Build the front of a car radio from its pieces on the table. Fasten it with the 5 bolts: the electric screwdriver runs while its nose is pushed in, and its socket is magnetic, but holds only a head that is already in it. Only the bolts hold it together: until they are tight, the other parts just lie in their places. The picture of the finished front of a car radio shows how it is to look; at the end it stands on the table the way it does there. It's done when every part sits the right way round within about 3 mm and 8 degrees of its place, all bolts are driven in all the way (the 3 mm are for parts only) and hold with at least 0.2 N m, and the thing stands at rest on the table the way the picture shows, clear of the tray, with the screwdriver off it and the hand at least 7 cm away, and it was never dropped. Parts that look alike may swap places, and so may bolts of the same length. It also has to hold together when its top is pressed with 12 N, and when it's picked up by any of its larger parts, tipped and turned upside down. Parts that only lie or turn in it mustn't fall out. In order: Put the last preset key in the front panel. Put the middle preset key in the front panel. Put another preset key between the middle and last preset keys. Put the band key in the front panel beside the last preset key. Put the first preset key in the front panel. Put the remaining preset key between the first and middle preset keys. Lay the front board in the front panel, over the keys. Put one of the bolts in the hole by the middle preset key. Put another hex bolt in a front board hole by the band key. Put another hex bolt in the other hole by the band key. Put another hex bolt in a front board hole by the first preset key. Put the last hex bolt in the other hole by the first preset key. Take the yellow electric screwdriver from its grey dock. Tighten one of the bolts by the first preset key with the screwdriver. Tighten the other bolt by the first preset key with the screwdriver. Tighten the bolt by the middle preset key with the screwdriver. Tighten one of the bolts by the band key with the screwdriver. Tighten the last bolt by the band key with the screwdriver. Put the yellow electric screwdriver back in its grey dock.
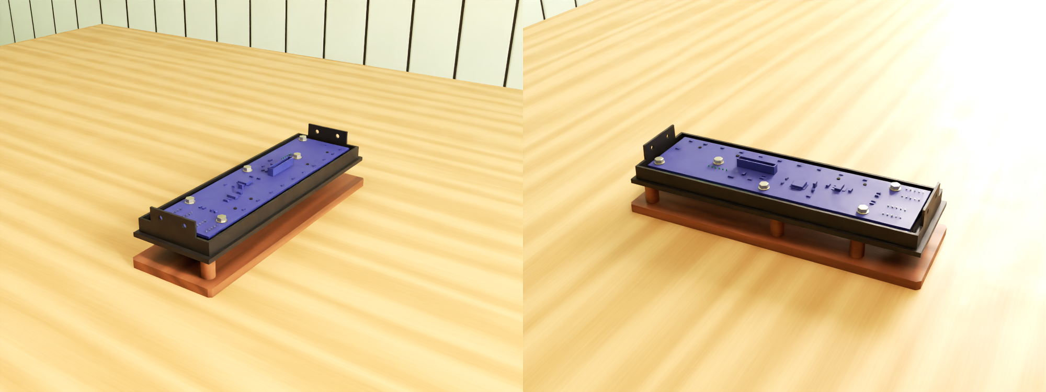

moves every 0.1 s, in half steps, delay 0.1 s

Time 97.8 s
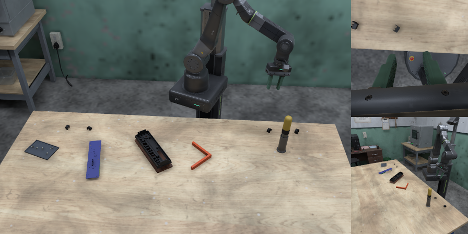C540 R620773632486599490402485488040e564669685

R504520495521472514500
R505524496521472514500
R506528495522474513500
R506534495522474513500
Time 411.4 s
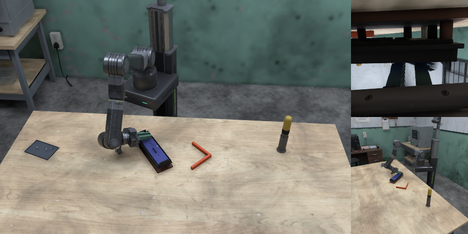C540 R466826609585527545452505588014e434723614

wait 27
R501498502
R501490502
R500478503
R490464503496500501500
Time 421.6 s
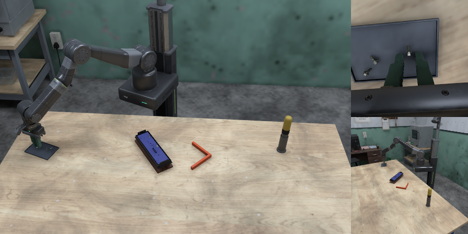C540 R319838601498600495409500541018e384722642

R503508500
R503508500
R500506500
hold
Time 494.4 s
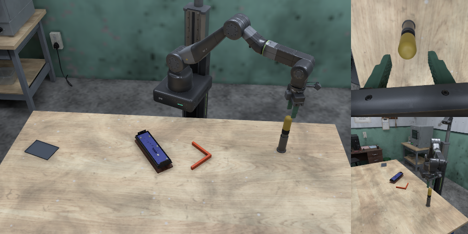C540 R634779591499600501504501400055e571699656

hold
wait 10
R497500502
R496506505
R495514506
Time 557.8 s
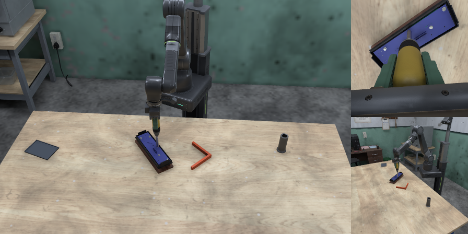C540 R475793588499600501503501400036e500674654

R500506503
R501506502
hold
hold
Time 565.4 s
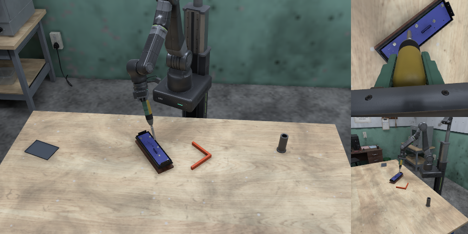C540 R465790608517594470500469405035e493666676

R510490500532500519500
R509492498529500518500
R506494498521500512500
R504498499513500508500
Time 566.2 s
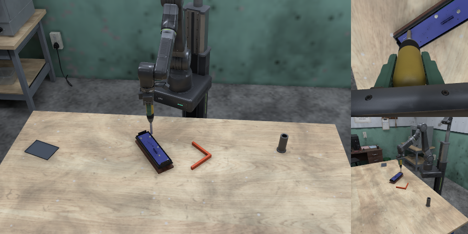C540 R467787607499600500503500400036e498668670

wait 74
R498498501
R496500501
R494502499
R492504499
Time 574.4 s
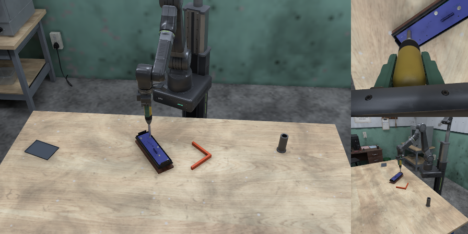C540 R464790606499600500503500400036e496668668

R501506502
R501504502
R500502503
R501502504
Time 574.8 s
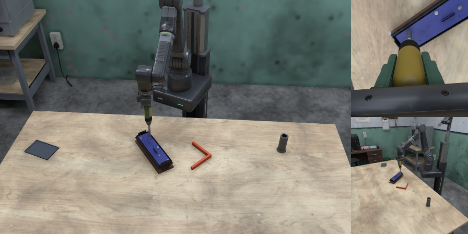C540 R464791606499600500503500400036e496669667

R501504502
R501506502
R501506502
R501506502
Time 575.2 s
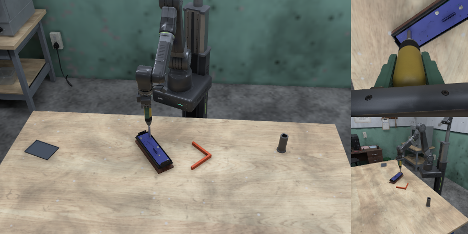C540 R464792607499600500503500400036e496669666

R502508503
hold
R500504503
R500506503
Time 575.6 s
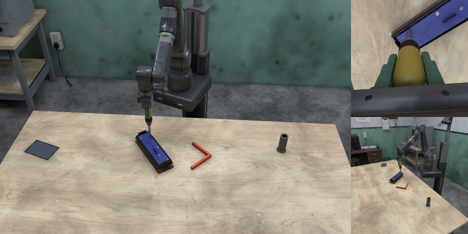C540 R465792607499600500503500400036e496669666

hold
hold
hold
R500506503
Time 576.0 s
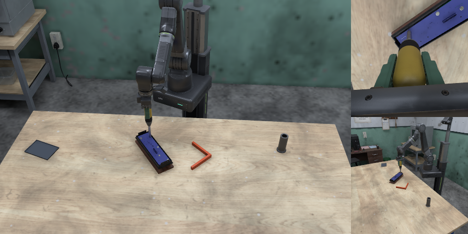C540 R465793607499600499503499400036e496669666

hold
hold
hold
R501506502
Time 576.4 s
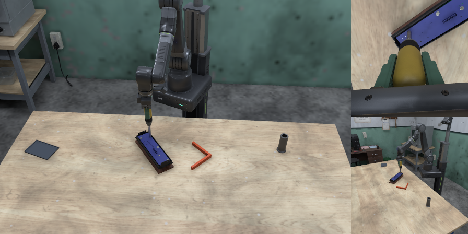C540 R465793607500600499503499400036e496669666

hold
hold
hold
hold
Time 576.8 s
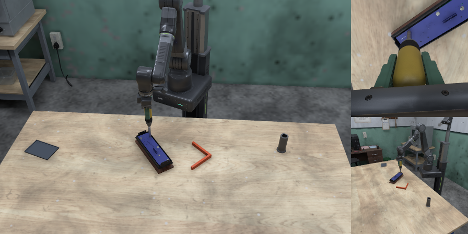C540 R465793607499600499503499400036e496669666

hold
R501506502
hold
R500506503
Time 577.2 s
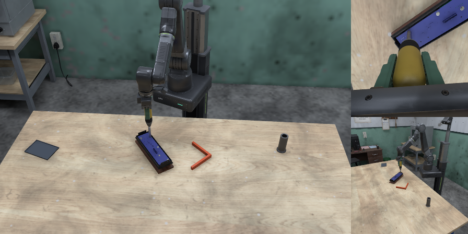C540 R465793607499600499503499400036e496669665

hold
hold
hold
R500506503
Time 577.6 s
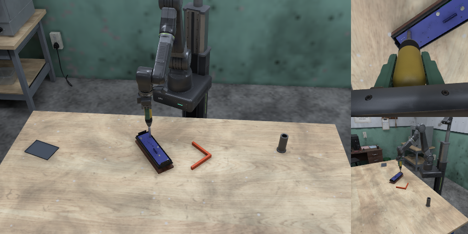C540 R465794607499600499503499400036e496669665

hold
hold
R498506501
hold
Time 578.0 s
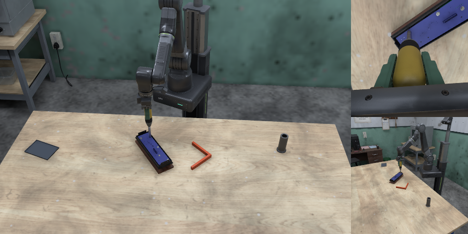C540 R465794607499600499503499400036e496669665

hold
hold
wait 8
R500502500
R502500499503500500500
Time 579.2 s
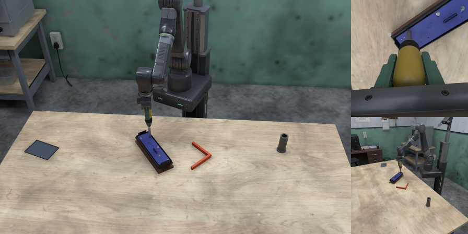C540 R465794607500600499503499400036e496670665

R502496493505500504500
R508496487510500507500
R515500474520500513500
R520502463528500517500
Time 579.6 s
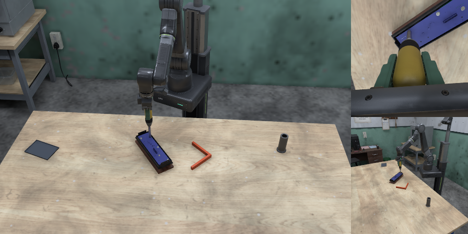C540 R465793605497600504503504400036e496670663

R523506460532500519500
R525508459532500519500
R526512461532500519500
R524514462529500518500
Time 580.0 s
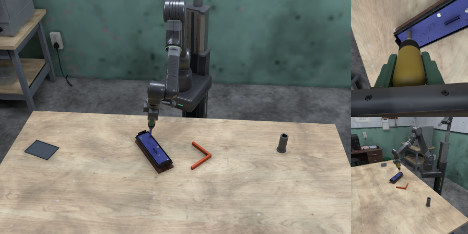C540 R470794597483595528501528404036e501678647

R518508471521500514500
R513500480512500509500
R507494492505500504500
R502494499
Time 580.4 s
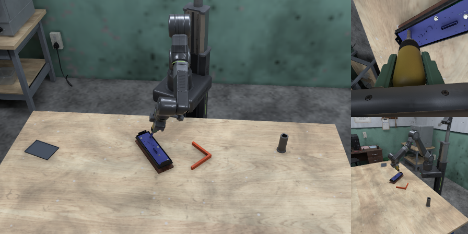C540 R474797590473586544497545411036e505687634

hold
hold
hold
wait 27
R498492501
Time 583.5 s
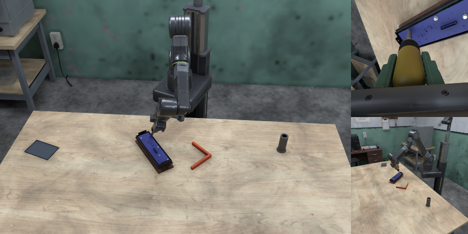C540 R475796590473586544497545411036e505688634

R497482502
R490474507496500498500
R481470514490500493500
R470472523482500489500
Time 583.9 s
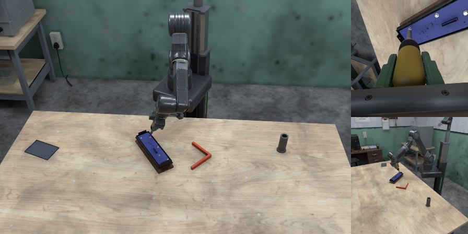C540 R473793590475587542497543410036e505686636

R463474530474500485500
R460478537468500481500
R459482538468500481500
R459486538470500483500
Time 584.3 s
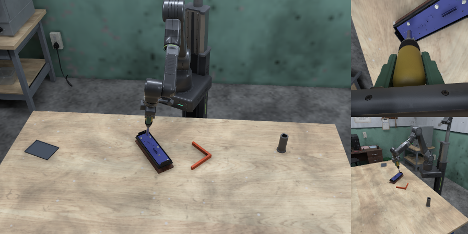C540 R465788597486596523502524403035e499677650

R459490535471500484500
R466492531475500486500
R477494522483500490500
R490496513491500494500
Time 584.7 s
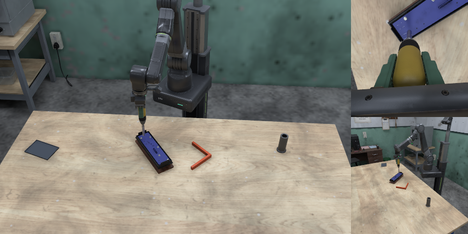C540 R457787603498600502503503400036e494670664

hold
hold
hold
hold
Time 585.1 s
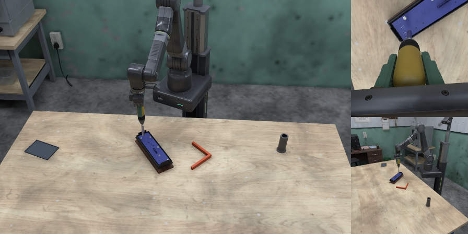C540 R456787604499600500503500400036e493670666

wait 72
R500496503
R500498503
R497500502
R494502502
R491502502
R490502500
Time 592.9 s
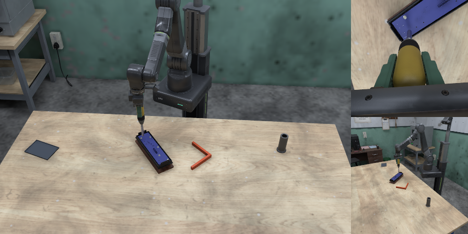C540 R455788604499600500503500400036e493670665

R490502500
R491502502
R494504502
R498504501
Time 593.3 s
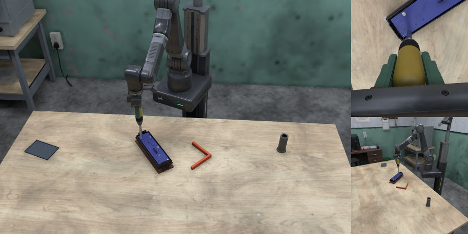C540 R453789604499600500503500400036e491671664

R501506502
R501504502
R501504502
R502502503
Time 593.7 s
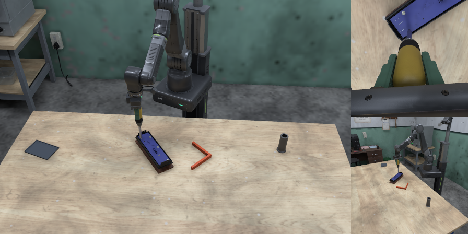C540 R453791604499600500503500400036e491671663

R502504503
R502506503
R502506503
R502506503
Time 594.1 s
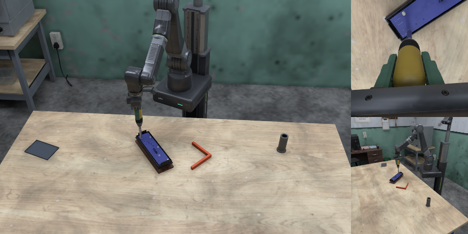C540 R453791604499600500503500400036e491671662

R501508502
R502508499
R500508500
R501506502
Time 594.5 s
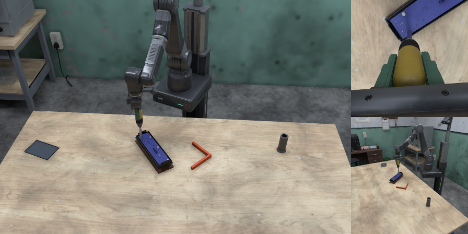C540 R453792604500600500503500400036e491671662

R500506503
hold
hold
R500504500
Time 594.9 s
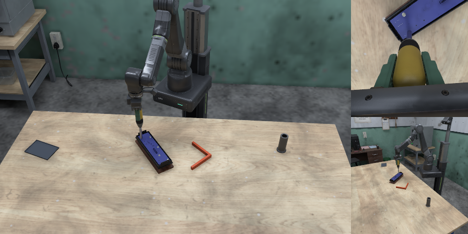C540 R453793604500600500503500400036e491672662

hold
hold
hold
hold
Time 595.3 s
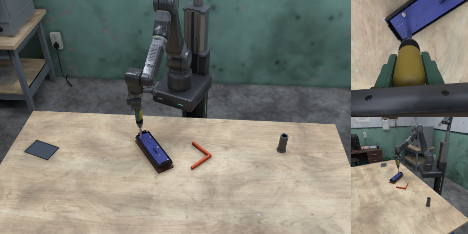C540 R453793604500600500503500400036e490672661

R501506502
hold
R500506503
hold
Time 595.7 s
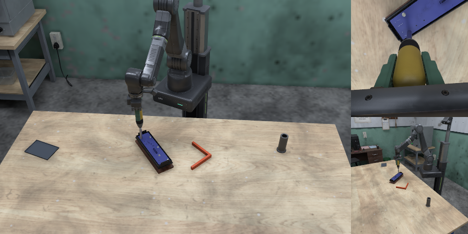C540 R453793604499600500503500400036e491672661

hold
R500506500
hold
R501506502
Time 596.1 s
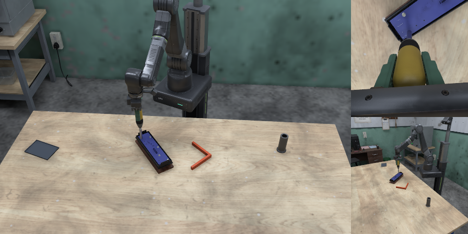C540 R453793604500600500503500400036e490672661

hold
R500506503
hold
hold
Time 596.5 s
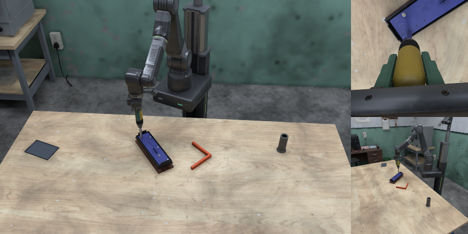C540 R453794604500600500503500400036e490672661

R501506502
hold
hold
R500506503
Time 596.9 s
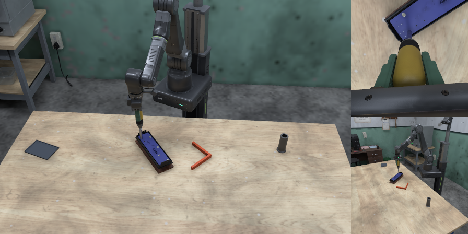C540 R453794604499600500503500400036e490672661

hold
R498506501
hold
hold
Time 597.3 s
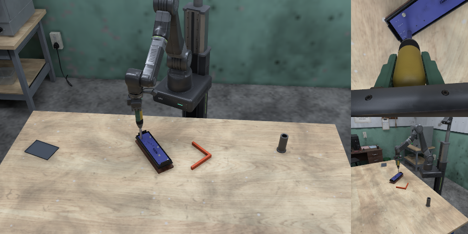C540 R453794604500600500503500400036e490672661

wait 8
R500502503
R501500502
R505496496505500504500
R509496486512500509500
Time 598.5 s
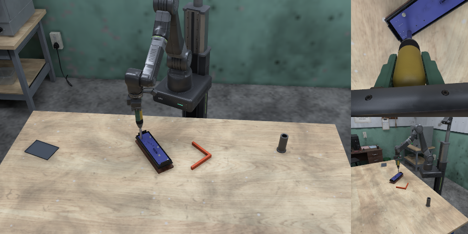C540 R453793604500600500503500400036e490672661

R517500472524500515500
R523504463529500518500
R524506462532500519500
R524510462532500519500
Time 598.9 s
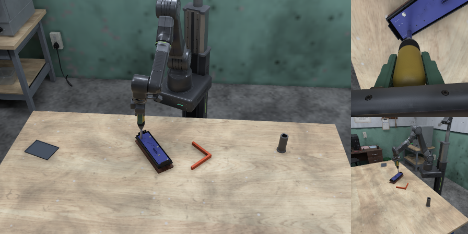C540 R457793599490598516502517401036e493676652

R523514460532500519500
R521512464528500517500
R517506472520500513500
R512500483510500507500
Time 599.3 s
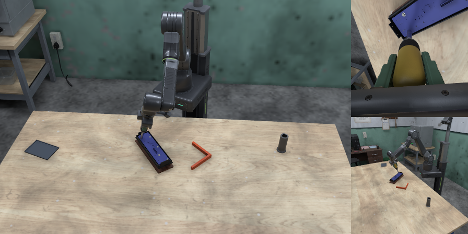C540 R461796590476589540498541409036e498687635

R505496494505500504500
R502494499
hold
hold
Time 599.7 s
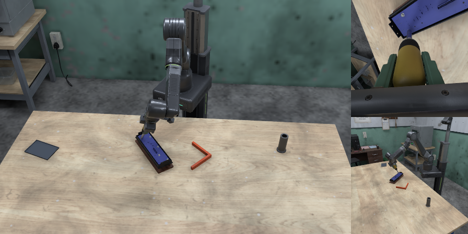C540 R463796587473586544497545411036e500690632

hold
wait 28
R501496502
R502488499
R506478498
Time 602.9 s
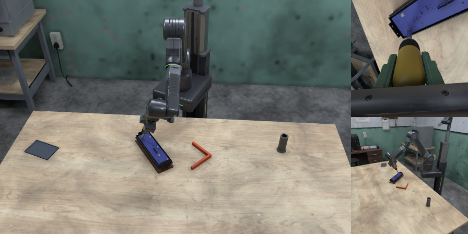C540 R463796587473586544497545411036e500690632

R516464495
R531456494500498500500
R558460497497496502500
R584466502495496504500
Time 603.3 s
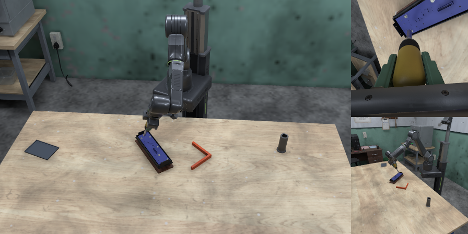C540 R468789586473586543498545410036e502687634

R596470505494494502500
R598474504493494500500
R599476506493494500500
R600478508493494500500
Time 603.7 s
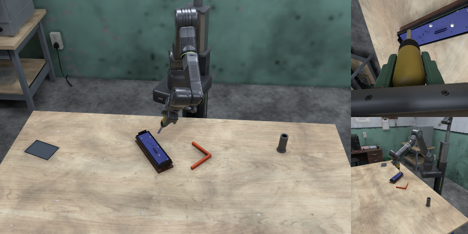C540 R489783586469587538501540408036e512682641

R599478506492494499500
R599478506492494499500
R600478508490494497500
R602478509490496497500
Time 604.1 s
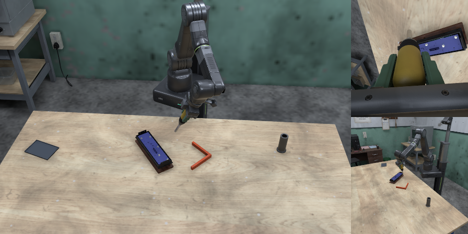C540 R511779587468590531505534406036e521679647

R602480509490496497500
R604482505490496497500
R604484505489496496500
R602486506491496494500
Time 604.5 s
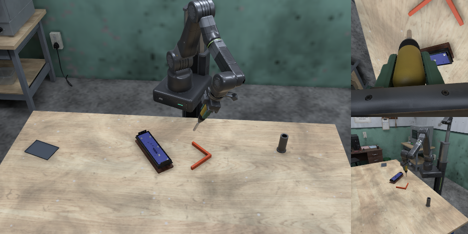C540 R534775588468592523509527404036e530678653

R600486508491498494500
R599486506490500493500
R599488506491500492500
R602488504491500492500
